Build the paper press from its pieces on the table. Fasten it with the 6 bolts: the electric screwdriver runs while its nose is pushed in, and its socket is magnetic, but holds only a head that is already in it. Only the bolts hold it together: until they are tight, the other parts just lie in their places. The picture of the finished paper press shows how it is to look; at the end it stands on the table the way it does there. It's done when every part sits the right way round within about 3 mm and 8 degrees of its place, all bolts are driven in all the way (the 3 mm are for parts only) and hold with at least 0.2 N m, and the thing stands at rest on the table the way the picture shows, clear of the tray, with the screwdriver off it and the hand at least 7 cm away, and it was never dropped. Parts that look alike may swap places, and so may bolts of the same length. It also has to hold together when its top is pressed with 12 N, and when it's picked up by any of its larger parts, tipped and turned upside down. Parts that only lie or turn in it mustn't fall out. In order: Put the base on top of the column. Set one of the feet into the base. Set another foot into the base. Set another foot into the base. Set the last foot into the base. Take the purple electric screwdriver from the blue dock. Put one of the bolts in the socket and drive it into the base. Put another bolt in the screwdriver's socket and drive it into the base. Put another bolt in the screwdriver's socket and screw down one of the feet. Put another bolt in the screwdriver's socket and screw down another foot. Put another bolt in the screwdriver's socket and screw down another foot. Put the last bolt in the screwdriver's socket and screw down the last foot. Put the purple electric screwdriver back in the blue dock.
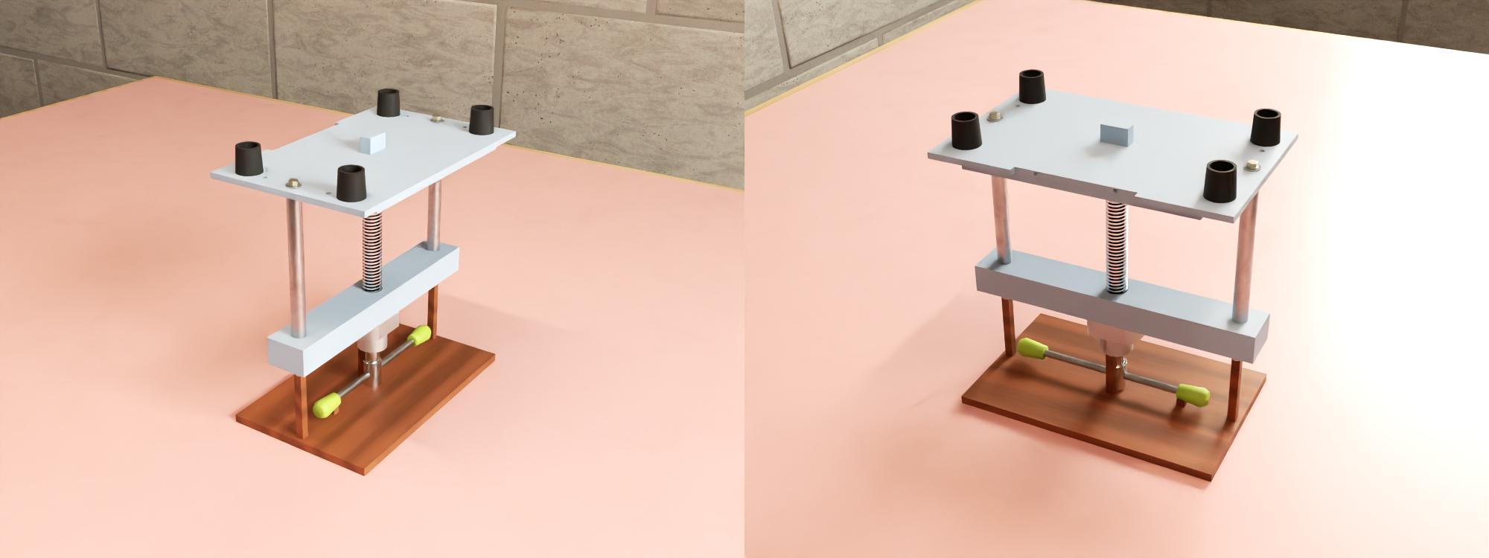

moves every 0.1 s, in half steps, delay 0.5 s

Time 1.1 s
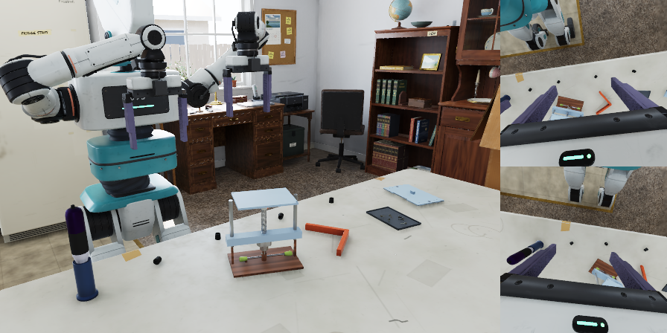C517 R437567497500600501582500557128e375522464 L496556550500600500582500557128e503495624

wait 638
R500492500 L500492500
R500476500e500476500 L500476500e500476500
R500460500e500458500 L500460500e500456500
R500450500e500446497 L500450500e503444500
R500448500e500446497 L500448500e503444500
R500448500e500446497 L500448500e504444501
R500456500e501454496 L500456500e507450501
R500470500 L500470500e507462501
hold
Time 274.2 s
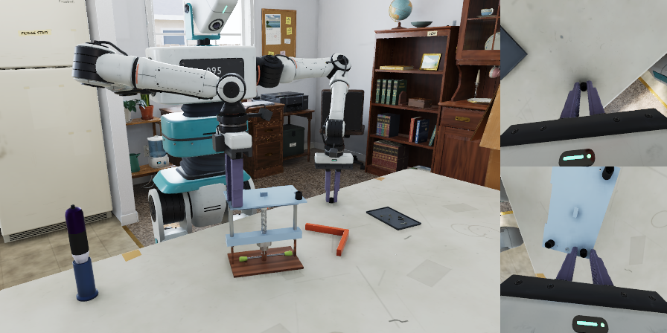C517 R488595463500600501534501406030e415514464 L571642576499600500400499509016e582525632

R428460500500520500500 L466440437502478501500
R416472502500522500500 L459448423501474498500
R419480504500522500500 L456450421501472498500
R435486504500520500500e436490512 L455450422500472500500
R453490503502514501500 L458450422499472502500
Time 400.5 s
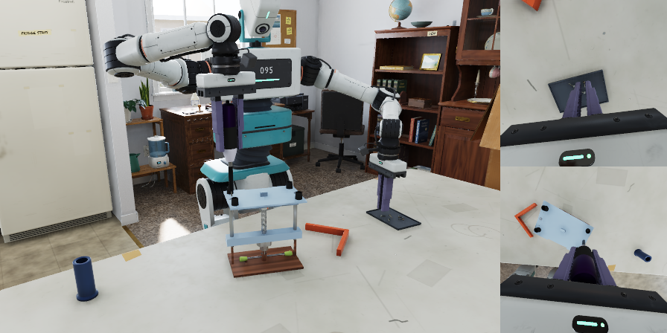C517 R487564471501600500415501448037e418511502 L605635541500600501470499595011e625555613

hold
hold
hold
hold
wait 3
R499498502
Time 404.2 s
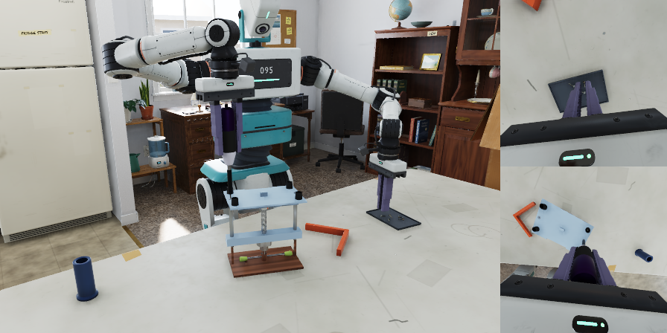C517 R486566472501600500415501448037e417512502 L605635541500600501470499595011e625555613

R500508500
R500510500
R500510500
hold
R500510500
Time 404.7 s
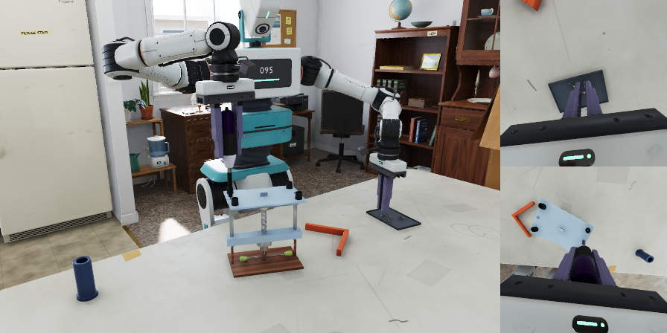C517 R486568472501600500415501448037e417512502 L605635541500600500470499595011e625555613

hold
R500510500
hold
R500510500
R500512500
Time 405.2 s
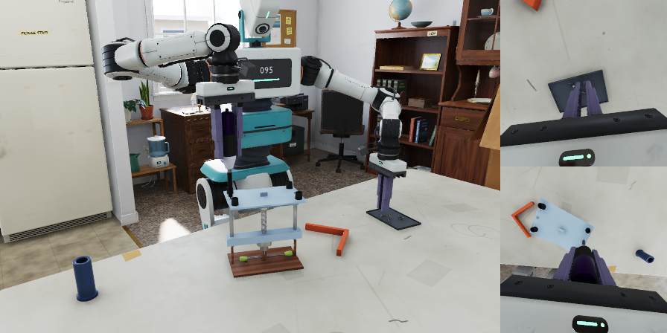C517 R486569472501600499415500448037e417513502 L605635541500600500470499595011e625555613

hold
L501500498
hold
hold
R500512500
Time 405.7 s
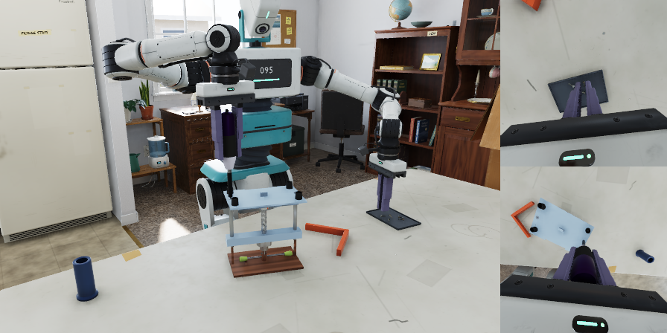C517 R486569472501600499415500448037e417513502 L605635541500600500470499595011e625555613

hold
hold
hold
hold
hold
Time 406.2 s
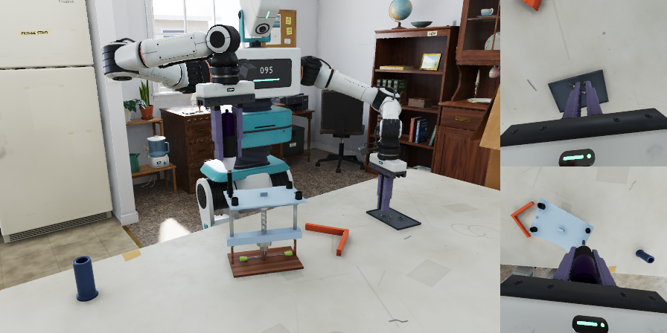C517 R486569472501600499415500448037e417513502 L605635541500600500470499595011e625555613

hold
Re507570487
R500512500
hold
hold
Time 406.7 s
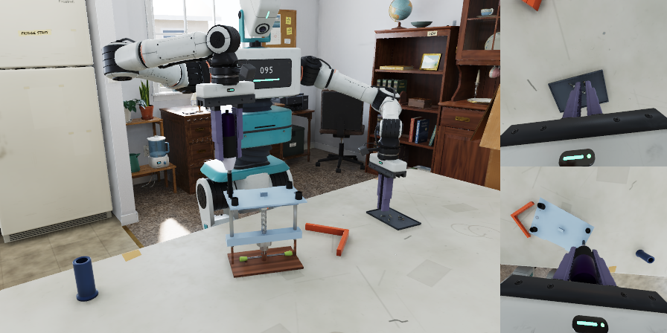C517 R486570472501600499415500448037e417513502 L605635541500600500470500595011e625555613

R500510500
hold
R500512500
hold
hold
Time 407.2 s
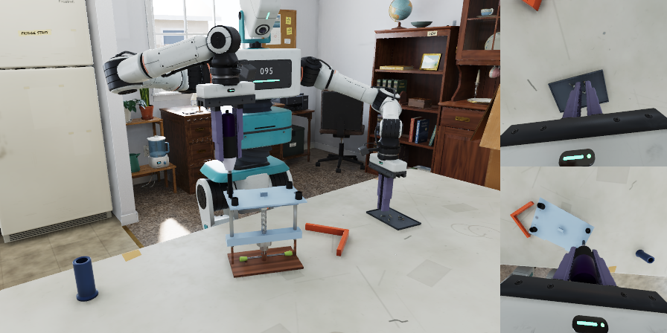C517 R486570472501600499415500448037e418521500 L605635541500600500470500595011e625556613

hold
hold
R500512500
hold
hold
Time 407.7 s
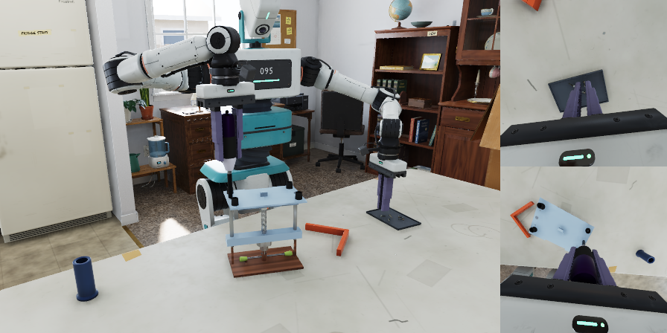C517 R486570472501600499415500448037e418521500 L605635541500600500470500595011e625556613

hold
hold
R500512500
hold
hold
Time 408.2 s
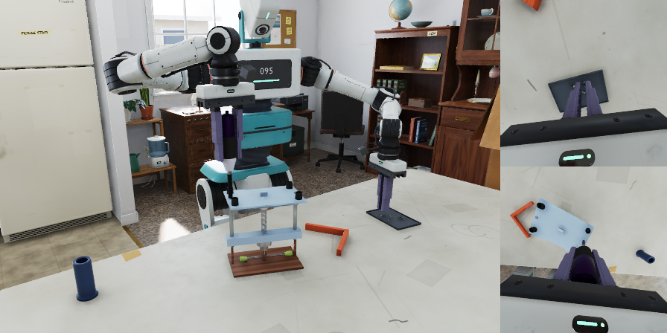C517 R486570472501600499415500448037e418521500 L605635541500600500470500595011e625556613

hold
hold
hold
hold
hold
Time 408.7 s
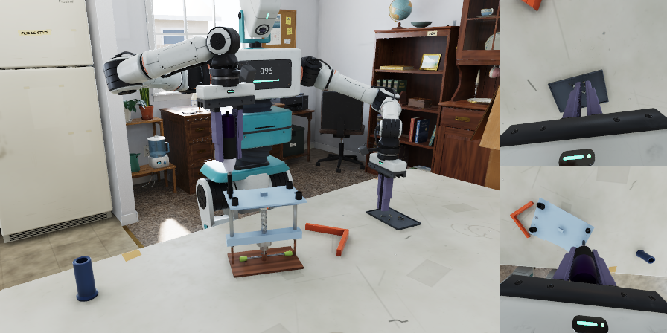C517 R486570472501600499415500448037e418522500 L605635541500600500470500595011e625556613

R500512500
hold
hold
hold
hold
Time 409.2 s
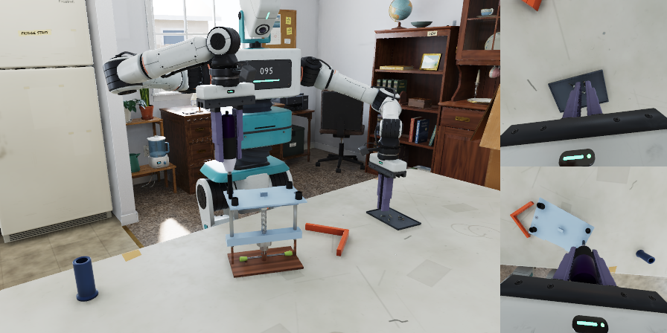C517 R486570472501600499415500448037e418522500 L605635541500600500470500595011e625556613

hold
hold
hold
hold
hold
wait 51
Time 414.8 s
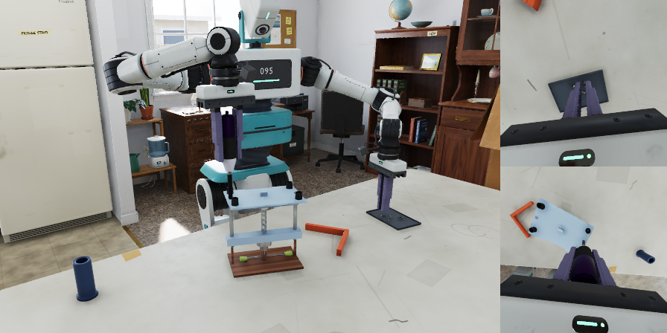C517 R486570472501600499415500448037e418522500 L605635541500600500470500595011e625556613

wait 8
L500500500500506500497
L503500499500520500500
L505500498500536500505
L508502496500552500500
L510502495500560500500
L512502496500562500500
L512500496500564500500
L510500497500564500500
L510502497501564498500
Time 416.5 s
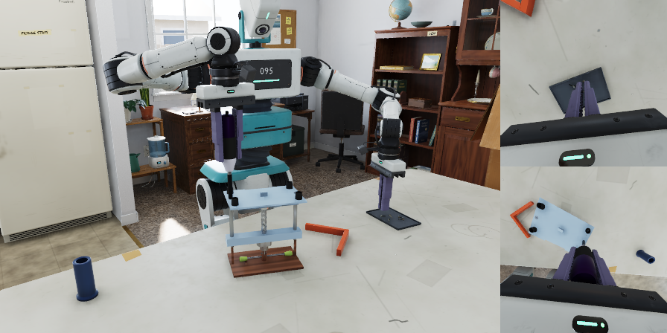C517 R486570472501600499415500448037e418522500 L606635541500600500489500599006e625555613

L510502495501564498500
L509500493500564500500
L508502494500564500500
L510502497500562500500
L510500497500558500500
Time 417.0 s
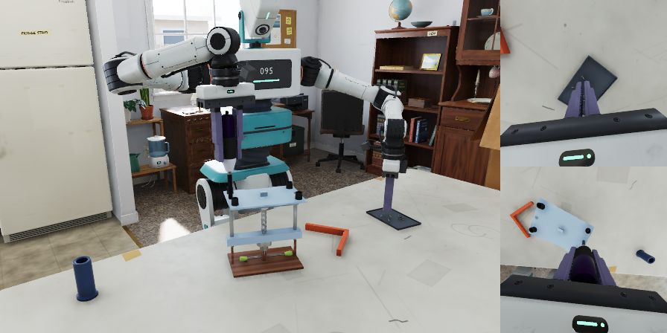C517 R486570472501600499415500448037e418522500 L609635540500600500547500588006e626553612

L510500497500550500500
L505500498500538500500
L503500497500524500500
L503500497500514500500
hold
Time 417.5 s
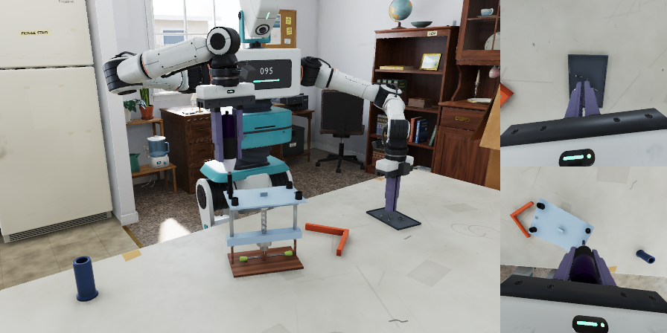C517 R486570472501600499415500448037e418522500 L611635540500600500589500546006e626551611

hold
hold
hold
hold
L500502500
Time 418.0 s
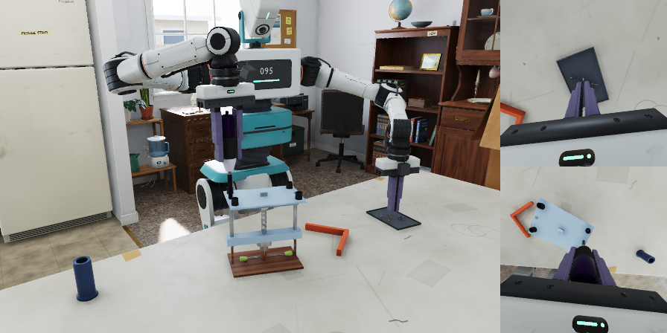C517 R486570472501600499415500448037e418522500 L613635539500600500598500521006e626551611

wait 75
L500504500500498500503
L500514500500490500500
L500524500502482501500
L500524500502484501500
L500520500501488498500
L500514500
L500510500500498500500
L501508498
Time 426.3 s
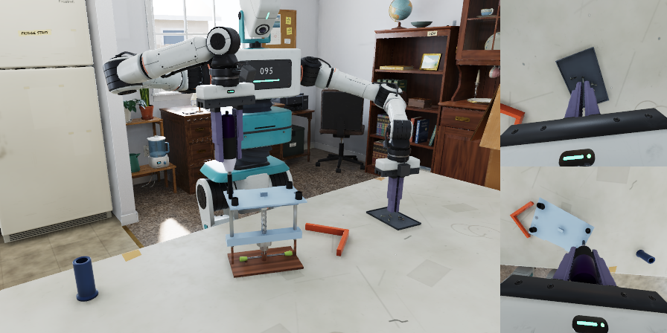C517 R486570472501600499415500448037e418522500 L613638540500600500596500528006e626552611

L501506498
L501504498
hold
hold
L500502500500500500492
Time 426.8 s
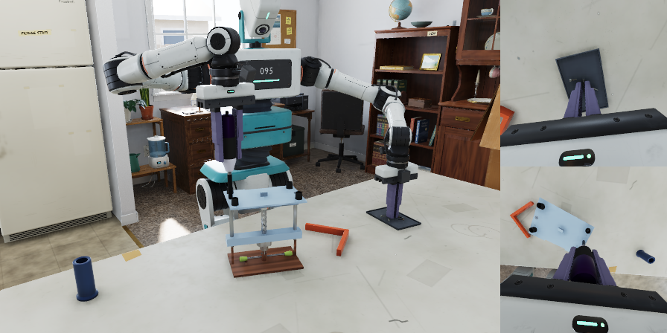C517 R486570472501600499415500448037e418522500 L613641540500600501594499534008e625554610

hold
hold
hold
hold
hold
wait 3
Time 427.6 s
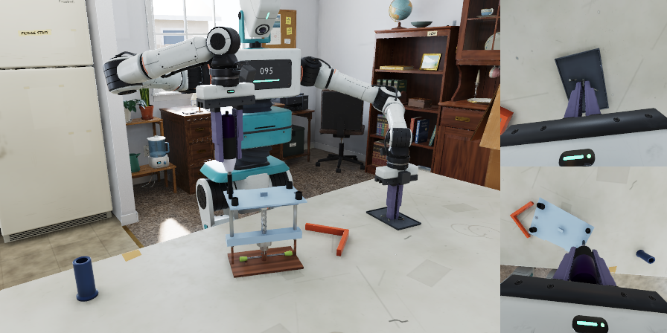C517 R486570472501600499415500448037e418522500 L613642540500600500594500533002e625554611

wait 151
R500510500 L500498500
R500494500 L498478499
R500474500 L492454497501498504500
R500466500 L473444492502484518500
R505460504e506476502 L450446491504470531500
R521462518e513466498 L436454488503462539500e502496501
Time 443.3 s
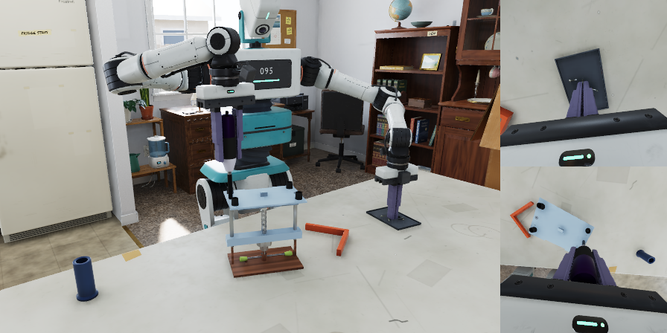C517 R486570472501600499415500448037e418522500 L613642540500600500594499534002e625554611

R542464532e525460496 L431460486503458546500
R559474549e536460494 L429462485507456547500
R572488560 L427464485510458548500
R579496564 L427460485512460549500
R578496566 L431458486515462548500
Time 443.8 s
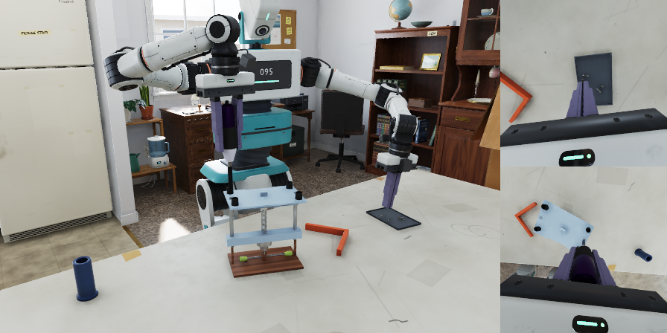C517 R488562473501600500415501448037e420517500 L603629538481598500584516551002e626551611

R576496565e564482493 L433458487519466547500
R577496564 L431458486522468550500
R577496564 L431458486525470549500
R578494566 L431454484527472550500
R578496566 L433454487529476551500
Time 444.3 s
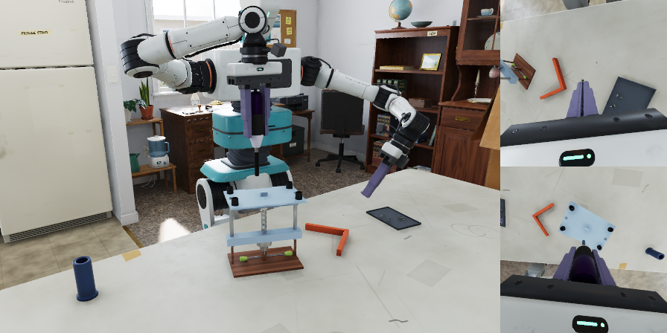C517 R507559489501600499415500448037e433510497 L583617533441581494545539581002e625554612

R577496564 L435456485531478549500
R577496564 L441458487530482547500
R577496564500500500500 L447460488527484544500
R573496562 L461470490522488533500
R563498554 L472480494515492522500
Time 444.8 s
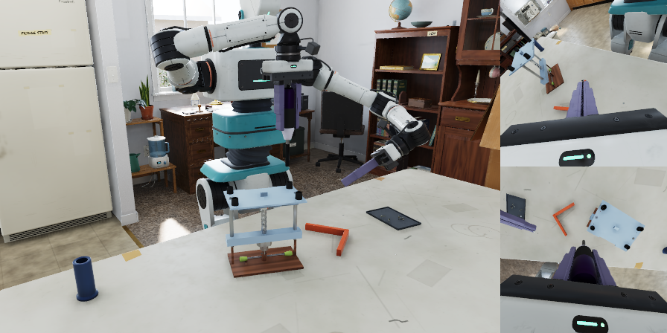C517 R528559507501600500415500448037e454506497 L565605529413548489503527596002e622561611

R542508536 L484488497508496513500
R523518519 L492494499504498508500
R510518508503500499500 L496498499
R504510501
R500504500
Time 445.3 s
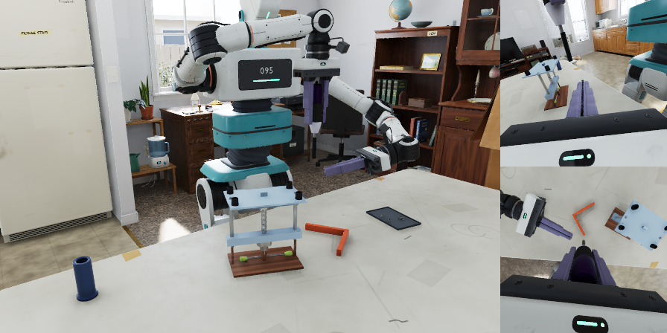C517 R550558525500600500415500448037e476503504 L552595526403517485485501599002e618568610

R498500499
hold
hold
hold
hold
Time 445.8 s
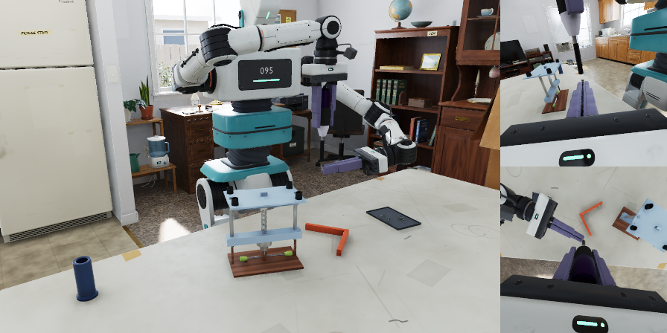C517 R552562526500600501415501448037e479505505 L551595525402515484484500599002e617569610

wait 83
R502500501
R506504502
R508506503
R505504504
R503502503 L500498500
hold
R502500501
R502502501
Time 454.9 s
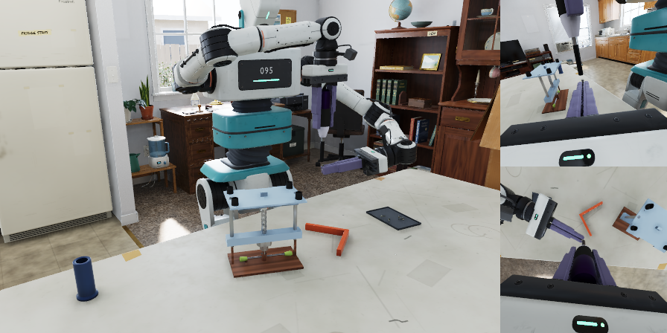C517 R552563526500600500415500448037e480505505 L551595525402515484484500599002e618569610

hold
R500500500
hold
R498500499
hold
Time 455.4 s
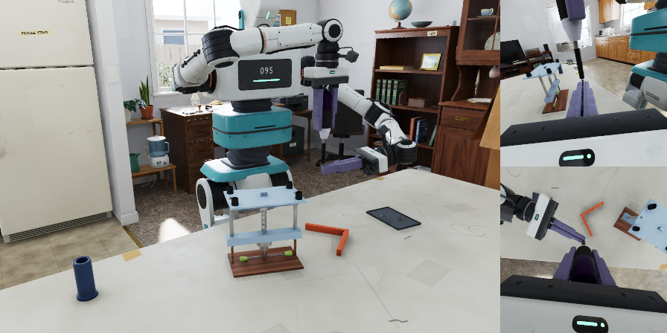C517 R553564527500600501415501448037e480506505 L551594525402515484484500599002e618568610

hold
R500498500
hold
R500500500
hold
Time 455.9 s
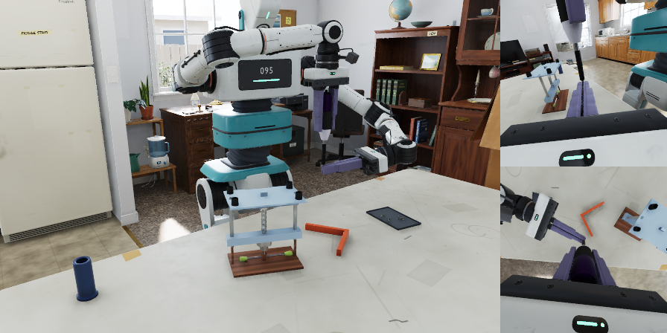C517 R553565527500600501415501448037e480506505 L551594525402515484484500599002e618568610

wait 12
R500498500498490499500
R500500500498468499500
R500500500500452500500
R500500500500446500500
R500500500500446500500
R500498500500448500500
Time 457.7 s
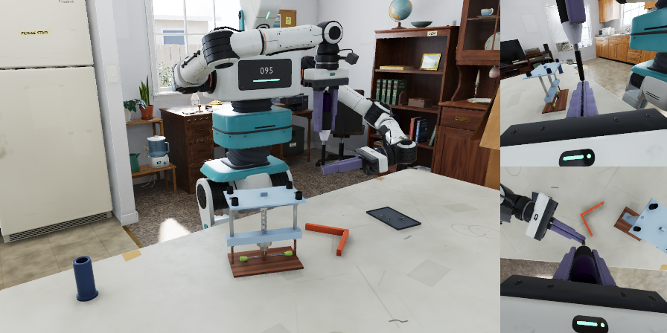C517 R553565527500600500418500443037e480506505 L551595525402515484484500599002e618568610

R500498500500448500500
R500498500500446500500
R500498500500446500500
R500496500500448500500
R498498499500448500500
